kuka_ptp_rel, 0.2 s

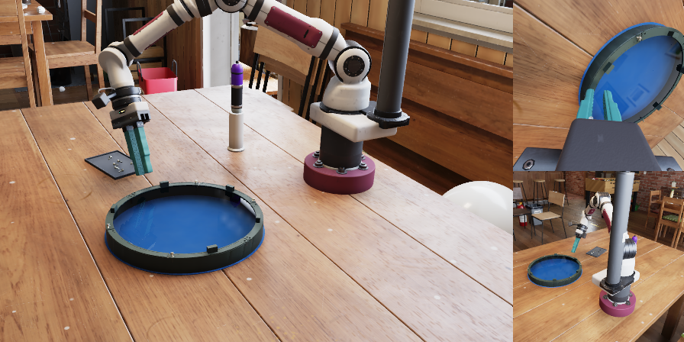R joints 23 56 69 2 84 89, 457 -86 78, -5 47 -88, -51 75 43, 14. Camera 787 1018 585, -44 -80 -41, -88 47 3

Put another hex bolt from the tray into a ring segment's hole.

PTP_REL {A1 1.82, A2 -0.77, A3 -0.41, A4 -5.14, A5 -2.14, A6 9.96}
